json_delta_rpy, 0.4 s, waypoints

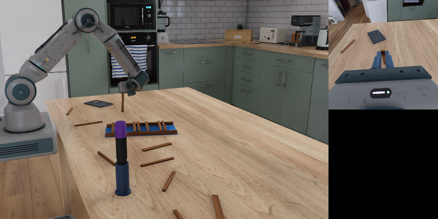R 550 208 126, -7 90 -42, 100 8 0, 11. Base. Camera 53 -1487 513, 38 89 -27, 92 -39 0

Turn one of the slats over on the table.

{"arm": {"position": {"x": 6.3, "y": -78.9, "z": -41.6}, "rotation": {"roll": -23.4, "pitch": -1.8, "yaw": -0.4}, "grip": 0.09}}
